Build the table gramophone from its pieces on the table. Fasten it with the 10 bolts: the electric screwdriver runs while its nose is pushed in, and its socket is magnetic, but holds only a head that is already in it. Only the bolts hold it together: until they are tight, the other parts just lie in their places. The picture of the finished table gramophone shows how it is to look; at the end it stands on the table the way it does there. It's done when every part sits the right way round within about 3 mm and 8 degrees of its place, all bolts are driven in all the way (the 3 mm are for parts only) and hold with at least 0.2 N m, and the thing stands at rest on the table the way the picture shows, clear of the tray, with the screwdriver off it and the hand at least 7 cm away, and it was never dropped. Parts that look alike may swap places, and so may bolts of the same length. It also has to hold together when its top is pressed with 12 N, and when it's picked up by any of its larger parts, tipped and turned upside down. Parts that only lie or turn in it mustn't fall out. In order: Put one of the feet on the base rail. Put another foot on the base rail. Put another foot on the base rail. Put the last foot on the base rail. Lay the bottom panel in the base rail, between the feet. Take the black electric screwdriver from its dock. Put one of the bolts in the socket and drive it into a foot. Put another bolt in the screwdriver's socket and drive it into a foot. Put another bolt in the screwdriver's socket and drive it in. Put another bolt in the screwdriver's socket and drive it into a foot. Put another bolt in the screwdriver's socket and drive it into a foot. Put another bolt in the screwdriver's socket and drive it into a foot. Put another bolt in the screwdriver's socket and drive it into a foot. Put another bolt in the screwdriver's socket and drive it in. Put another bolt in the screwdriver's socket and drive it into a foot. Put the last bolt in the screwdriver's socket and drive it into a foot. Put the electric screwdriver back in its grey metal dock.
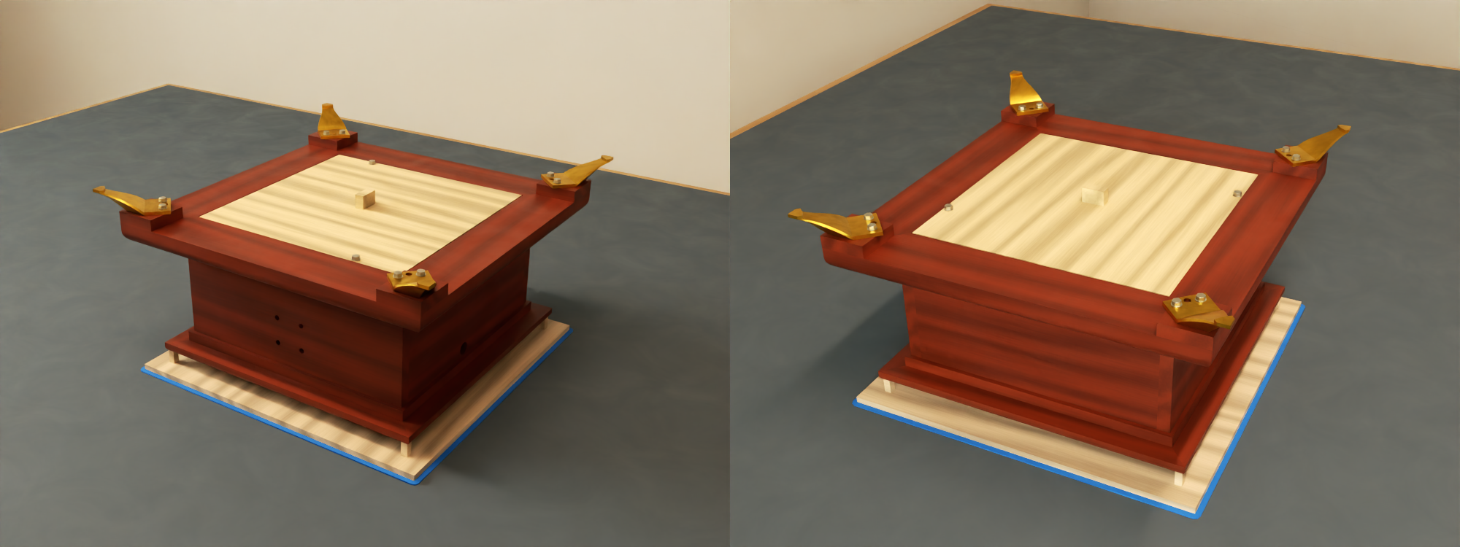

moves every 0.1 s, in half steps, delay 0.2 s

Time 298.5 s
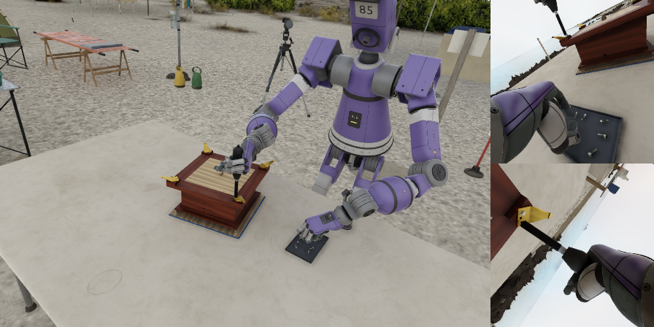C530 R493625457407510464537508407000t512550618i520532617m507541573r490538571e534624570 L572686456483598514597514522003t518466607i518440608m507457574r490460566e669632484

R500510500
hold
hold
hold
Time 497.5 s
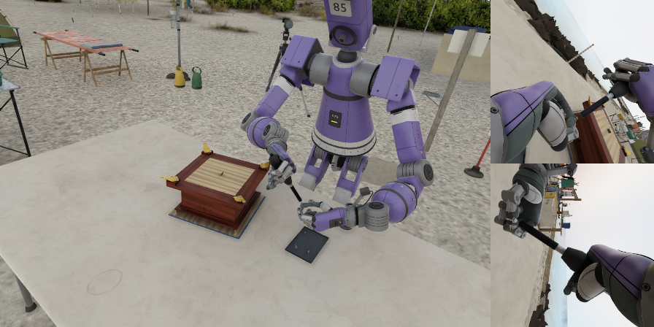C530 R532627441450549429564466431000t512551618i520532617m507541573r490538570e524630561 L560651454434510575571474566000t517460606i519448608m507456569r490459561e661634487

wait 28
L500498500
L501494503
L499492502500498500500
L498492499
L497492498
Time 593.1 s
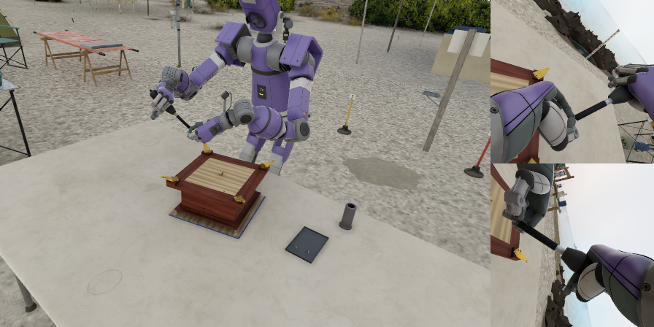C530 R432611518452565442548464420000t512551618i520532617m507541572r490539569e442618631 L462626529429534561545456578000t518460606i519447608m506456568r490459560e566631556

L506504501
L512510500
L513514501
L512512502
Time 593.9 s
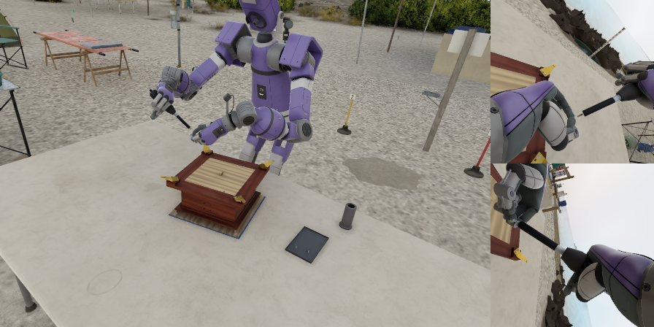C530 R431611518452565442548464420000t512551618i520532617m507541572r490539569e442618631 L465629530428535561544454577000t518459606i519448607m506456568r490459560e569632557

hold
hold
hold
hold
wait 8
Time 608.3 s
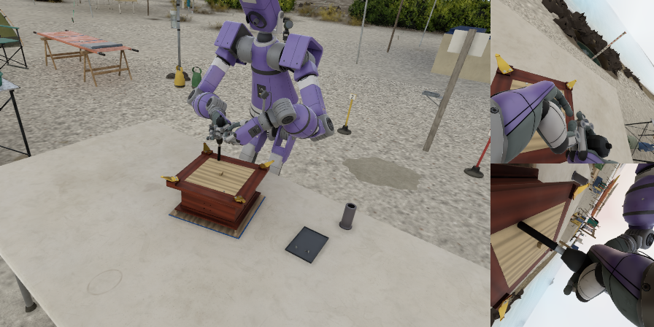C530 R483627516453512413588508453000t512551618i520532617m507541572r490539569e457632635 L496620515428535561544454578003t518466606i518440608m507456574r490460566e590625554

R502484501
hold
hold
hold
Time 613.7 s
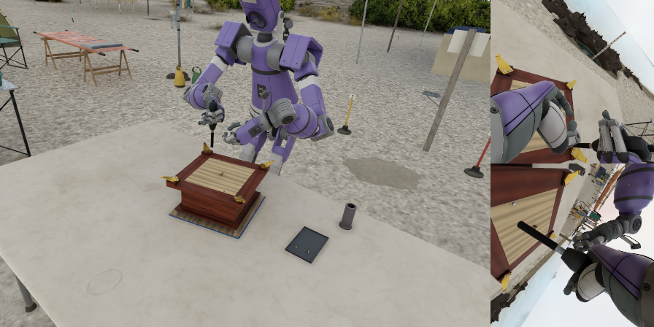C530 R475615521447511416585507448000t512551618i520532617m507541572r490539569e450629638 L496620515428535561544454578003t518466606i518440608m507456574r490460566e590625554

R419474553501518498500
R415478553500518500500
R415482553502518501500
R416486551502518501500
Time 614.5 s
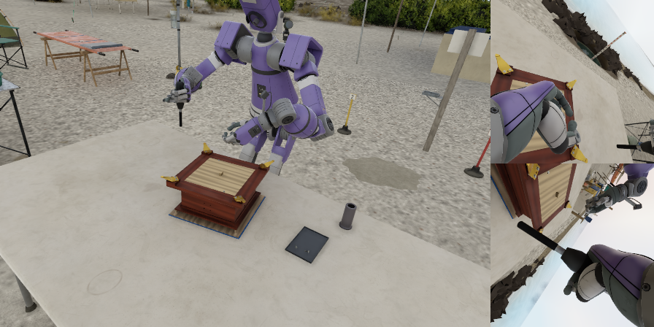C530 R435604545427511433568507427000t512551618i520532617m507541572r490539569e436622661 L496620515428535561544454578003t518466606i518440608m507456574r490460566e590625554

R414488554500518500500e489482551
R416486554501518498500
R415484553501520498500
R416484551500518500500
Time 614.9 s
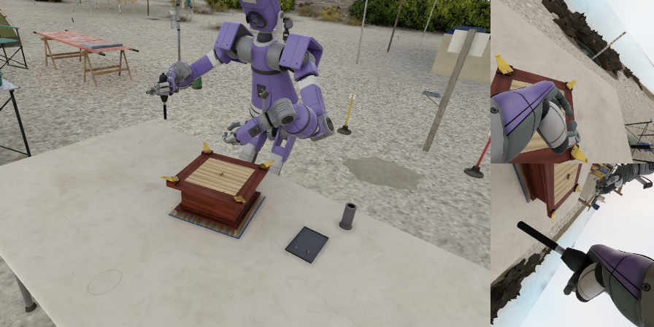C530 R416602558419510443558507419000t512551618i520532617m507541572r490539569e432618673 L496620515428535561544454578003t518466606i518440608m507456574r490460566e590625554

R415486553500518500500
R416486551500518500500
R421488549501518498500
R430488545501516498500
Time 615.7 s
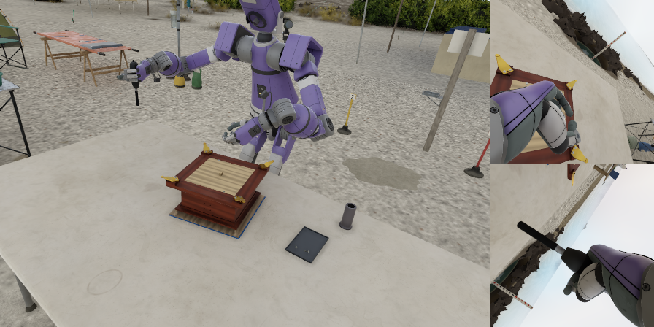C530 R381596580407510464536506407000t512551618i520532617m507541572r490539569e428606689 L496620515428535561544454578003t518466606i518440608m507456574r490460566e590625553

hold
hold
hold
hold
B502503500
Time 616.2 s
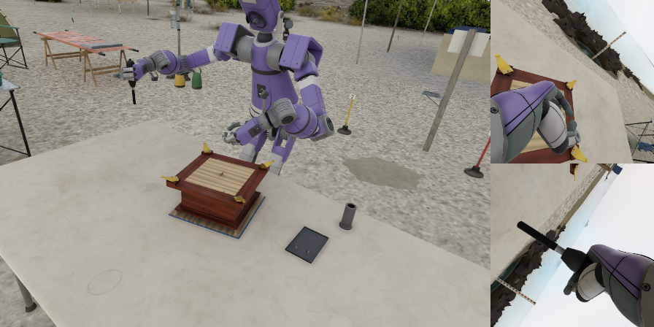C530 R378596582406511467534507406000t512551618i520532617m507541572r490539569e428605690 L496620515429535561544454578003t518466606i518440608m507456574r490460566e590625553

B505510500
B508517500
B511524500
B513529500
B514531500
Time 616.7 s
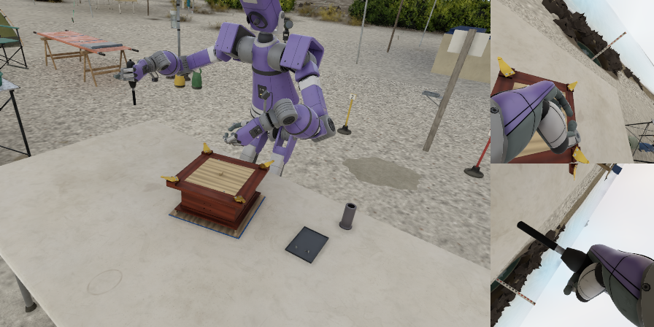C530 R379596580406511467534506406000t512551618i520532617m507541572r490539569e430605687 L497619513429535561543454578003t518466606i518440608m507456574r490460566e592625550

B515532500
B515532500
B514530500
B512525500
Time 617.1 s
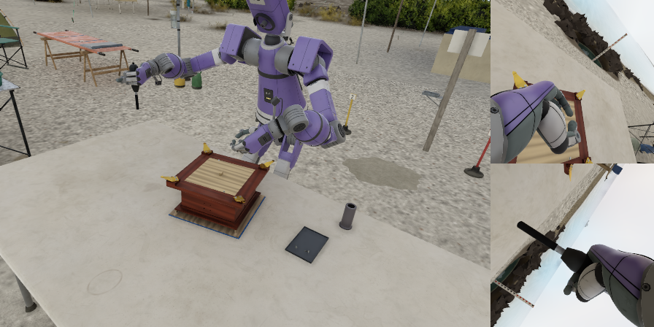C530 R387596565406510467534507406000t512551618i520532617m507541572r490539569e437605673 L505620499428535561544454578003t518466606i518440608m507456574r490460566e599625537

B509520500
B506513500
hold
hold
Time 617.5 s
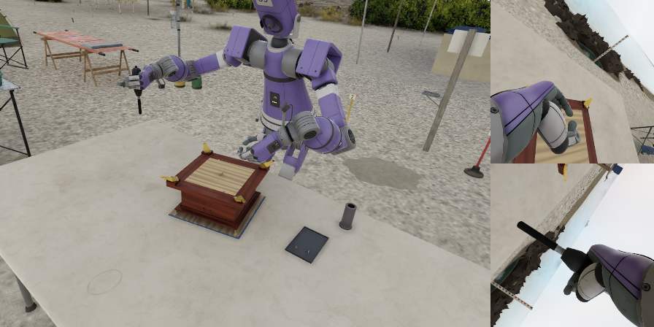C530 R392596554406510467534507406000t512551618i520532617m507541572r490539569e442605662 L510620488428535561544454577003t518466606i518440608m507456574r490460566e604625525

hold
hold
hold
hold
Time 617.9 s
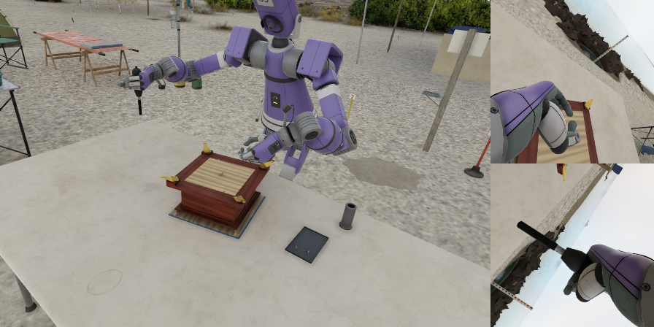C530 R393596553406511467534507406000t512551618i520532617m507541572r490539569e443605661 L511620486429535561544454578003t518466606i518440608m507456574r490460566e605625524

hold
hold
hold
hold
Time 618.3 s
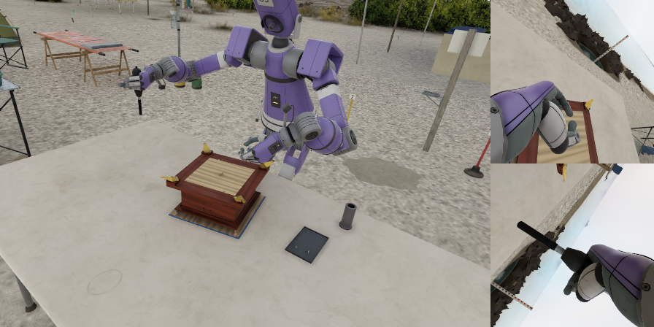C530 R393596552406511467534507406000t512551618i520532617m507541572r490539569e443605661 L511620486428535561544454578003t518466606i518440608m507456574r490460566e605625524

hold
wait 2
L504504498500498496500
L513514494501494487500
L524528486502488476500
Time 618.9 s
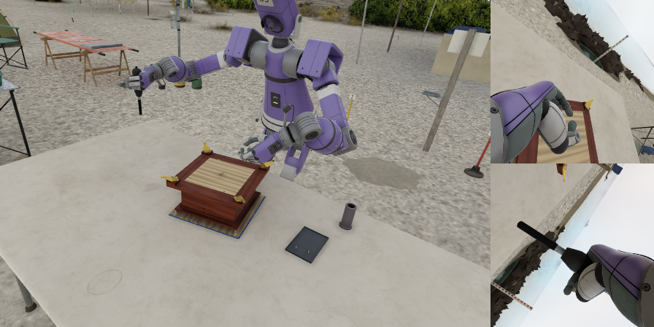C530 R393596552406511467534507406000t512551618i520532617m507541572r490539569e443605661 L511620486429535561543454578003t518466606i518440608m507456574r490460566e605625524

L534546480505480464500
L542558475505474455500
L548564472504472449500
L551564471503468446500
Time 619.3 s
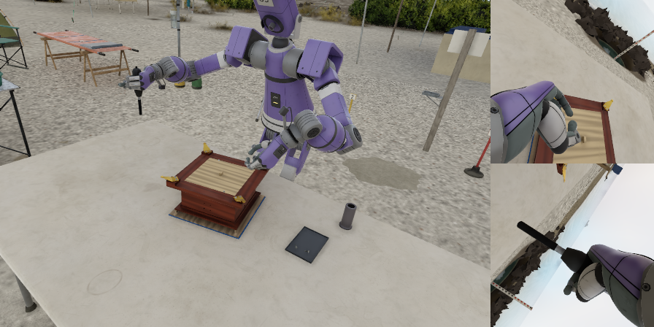C530 R393596552406510467534507406000t512551618i520532617m507541572r490539569e443605661 L516626483430546555527446580003t518466606i518440608m507456574r490460566e608622523

L554568471502462448500
L550568473500460452500
L551570471497458452500
L550568473495456456500
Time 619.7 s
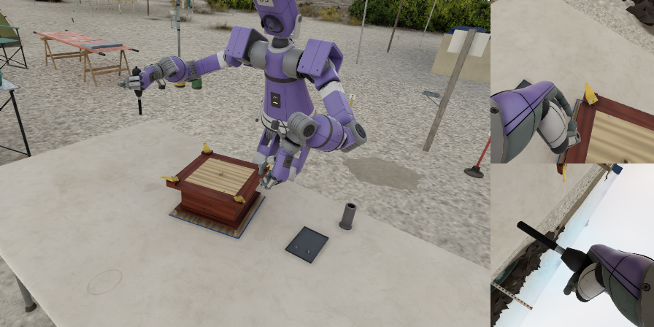C530 R393596552406511467534507406000t512551618i520532617m507541572r490539569e443605661 L529644476442572539480442579003t518466606i518440608m507456574r490460566e610618520

L547570474494454458500
L546570476492452461500
L547570474489450464500
L548568472487450467500
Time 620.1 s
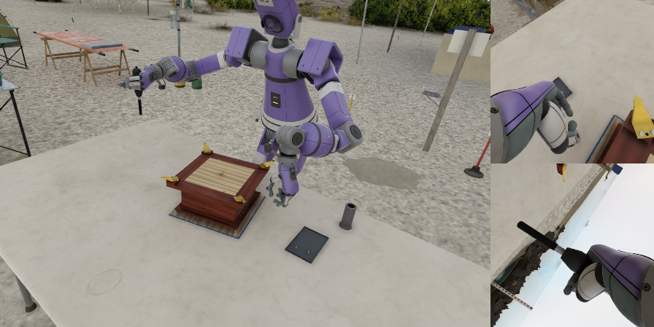C530 R393596552406511467534507406000t512551618i520532617m507541572r490539569e443605661 L540660469459589520438457565003t518466606i518440608m507456574r490460566e606619519

L547568474483448469500
L543570476482448471500
L538564478482454476500
L532552479483460481500
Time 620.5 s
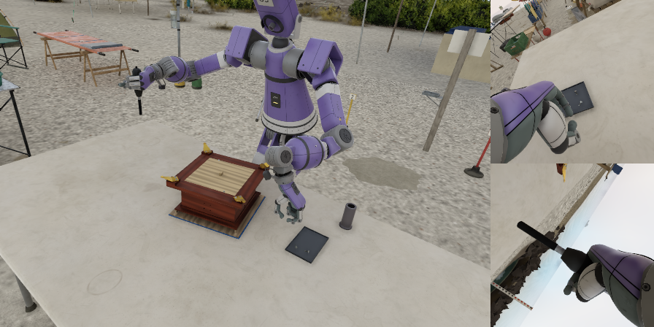C530 R393596552406511467534507406000t512551618i520532617m507541572r490539569e443605661 L550673463476597500412478542003t518466606i518440608m507456574r490460566e598623520

L525540484487470486500
L512526491493484492500
L504512498
hold
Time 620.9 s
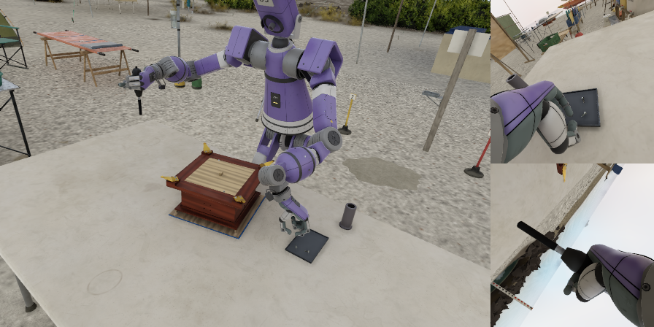C530 R393596552406511467534507406000t512551618i520532617m507541572r490539569e443605661 L559686457494599484401496514003t518466606i518440608m507456574r490460566e589625521

hold
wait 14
L501502498i500501500
L506510490t500498499i500503499m500500499r500500499
L512518484m500500497r500500497
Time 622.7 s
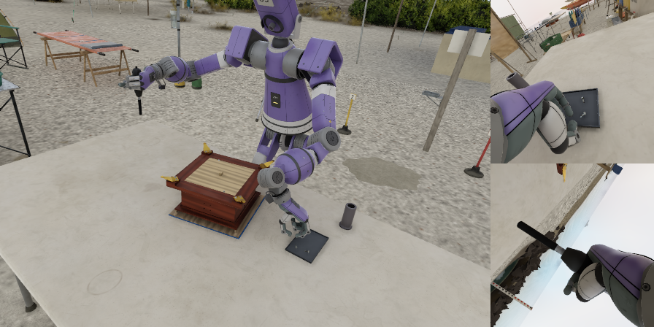C530 R393596552406511467534507406000t512551617i520532617m507541572r490539569e443605661 L559687457495598483401497513003t518466606i518440608m507456574r490460566e587625521

L514522480m500500497
L512522479t500500501i500499500m500500502r500500501
L508520486m500500502
L503518495m500500502
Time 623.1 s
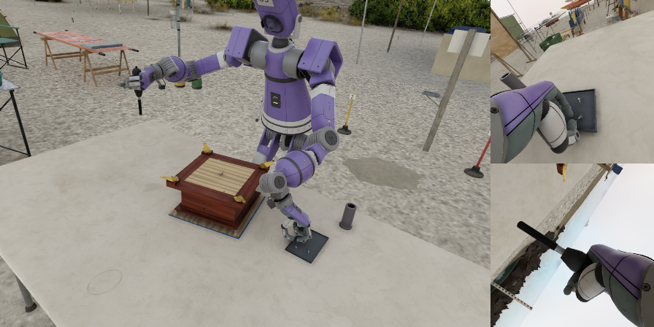C530 R393596552406511467534507406000t512551617i520532617m507541572r490539569e443605661 L561690454495599484401497513000t518464605i518442607m507456571r490460564e586625521

L501510498
L500504500
hold
Lt500501501
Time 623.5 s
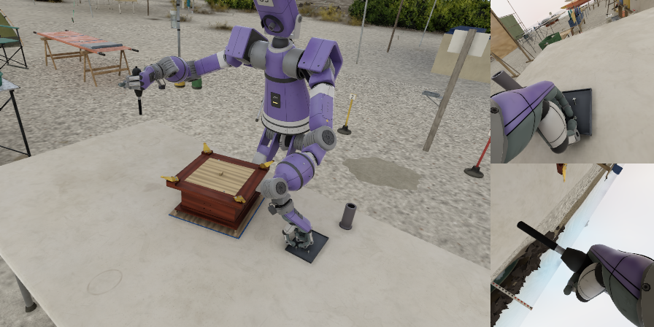C530 R393596552406511467534507406000t512551617i520532617m507541572r490539569e443605661 L562693452495598483401497513000t518464606i518441607m507457574r490460566e583624520

Li500500501
hold
L500502500t500502501
Lt500497500i500504500
L500502500i501505500
L500500500t500496500
Li501504500
Lt500497500i500503500
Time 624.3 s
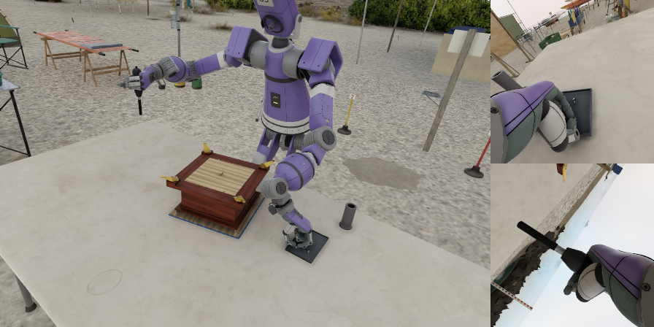C530 R393596552406511467534507406000t512551617i520532617m507541572r490539569e443605661 L562693452495598483401497513000t518462606i519445608m507457574r490460566e583624520

Lt500499500i499500500
Lt500499499i500501499r500500499
Lm500500497r500500497
Lt500499499i500503499
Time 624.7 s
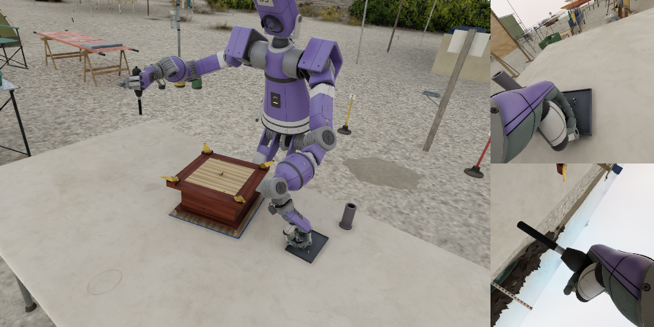C530 R393596552406510467534507406000t512551617i520532617m507541572r490539569e443605661 L562693452495598483401497513000t518460607i519447608m507457574r490460566e583624520

Li500503499m500500497r500500497e495510509
Lm500500497r500499498
Lr500499498
hold
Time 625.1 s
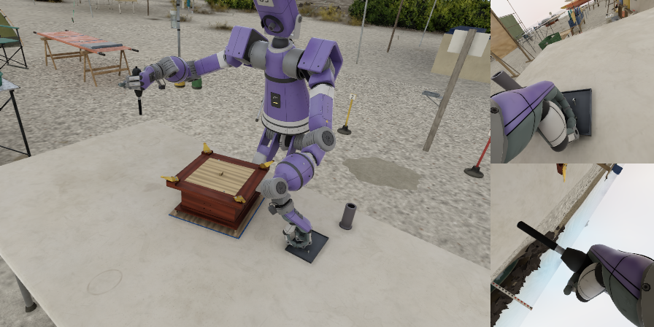C530 R393596552406511467534507406000t512551617i520532617m507541572r490539569e443605661 L562693452495598483401497513000t518461606i519448608m507456570r490460562e583625521

hold
hold
hold
hold
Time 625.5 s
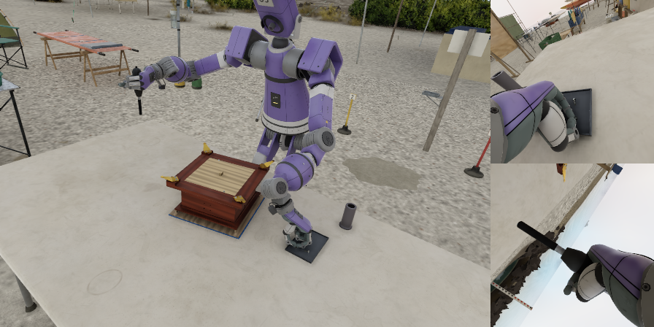C530 R393596552406510467534507406000t512551617i520532617m507541572r490539569e443605661 L562693452495598483401497513000t518461606i519448608m507456569r490459561e583626521

hold
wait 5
R505498496 L500490500
R511498488500498496500 L499474502501502503500
R520498477500496493500 L492456507506506513500
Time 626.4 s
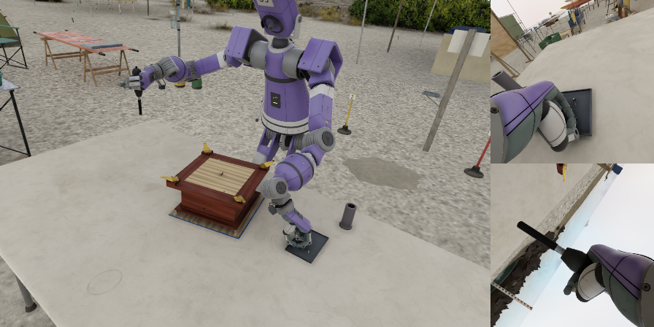C530 R393596552406511467534507406000t512551617i520532617m507541572r490539569e443605661 L562693452495598483401497513000t518461606i519448608m507456569r490459561e583626522

R529496470499494490500 L479442513514512529500
R535496463497492489500 L468438521517520542500
R540496454498490487500 L461432524521524551500
R542496450499490486500 L456430525520528553500e547492502
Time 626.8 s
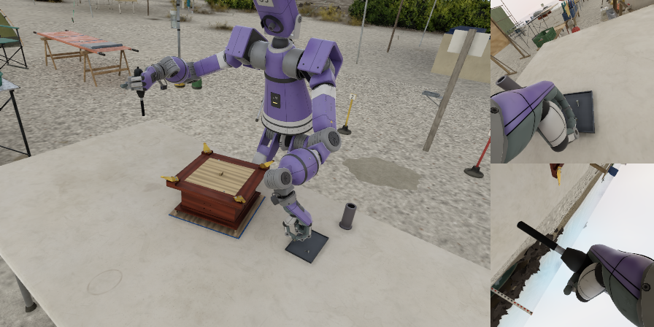C530 R397596548408514464537505407000t512551617i520532617m507541572r490539569e442606657 L559684454484598488402486517000t518461606i519448608m507456569r490459561e590626522

R544496451497490485500 L450428527517530556500
R547498451497488485500 L448428530510530554500
R544498451497488485500 L447430532503530550500
R543494453497490485500 L445428531497532549500
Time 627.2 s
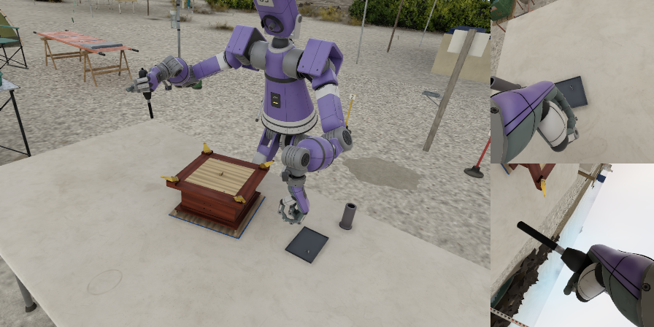C530 R406595537412522458543499410000t512551617i520532617m507541572r490539569e442609648 L548669460447585507420448531000t518461606i519448608m507456569r490459561e600625523

R546496452497490485500 L443426532493532549500
R547496451498490487500 L443428534490530550500
R547494451498490487500 L447432536488530549500
R545494450497488485500 L440438540481530545500
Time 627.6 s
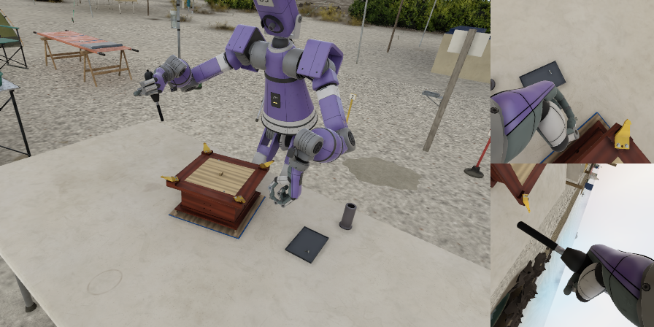C530 R416595526419530450550492414000t512551617i520532617m507541572r490539569e442611638 L535652468424561521453425547000t518461606i519448608m507456569r490459561e604627526

R542496450497488485500 L431450541473526542500
R542498450497490485500 L421460545467524541500
R542496450497490485500 L417466549459524536500
R545494450497488485500 L416472551451522534500
